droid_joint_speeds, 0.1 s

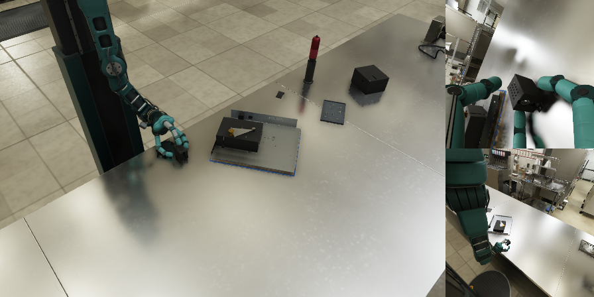R joints -69 -5 31 -114 -102 -24, 353 65 33, 94 -6 -33, -33 4 -94, 59, tips 0 -38 152, 33 19 152, -32 19 152. Torso joints 761. Base. Camera 1175 -422 932, -55 47 -69, 66 75 0

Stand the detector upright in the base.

[-0.30, -0.12, 0.23, 0.24, -0.08, -0.16, 0.60, 0.000, 0.000, 0.000, 0.000, 0.000, 0.000, 0.000, 0.000, 0.000, 0.000, 0.000, 0.000, 0.00]
